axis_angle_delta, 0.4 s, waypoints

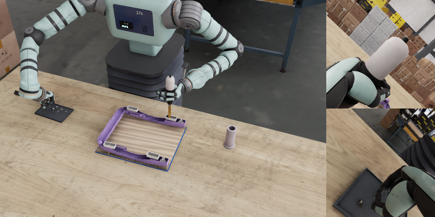R 439 -285 21, 1 -4 -100, -100 9 -1, 0, tips 15 33 90, 16 44 91, 6 37 53. L 352 221 188, 50 -86 2, -86 -50 4, 0, tips 12 -31 102, 17 -36 103, 4 -35 101. Base. Camera 1477 688 1132, -71 -28 -64, -37 93 1

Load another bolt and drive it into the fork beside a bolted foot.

right position: -0.8 4.1 1.0; rotation: 0.20 -0.17 -0.97 13.6; thumb: 0.1 1.0 -0.6; index: 0.3 -1.1 -0.8; middle: 0.0 0.0 0.0
left position: 0.7 -1.2 2.2; rotation: -0.40 -0.72 -0.56 0.2; thumb: 0.5 -1.7 -0.6; index: -0.3 2.1 -1.4; middle: 0.0 0.0 0.0
base: 0.1 0.0 0.0
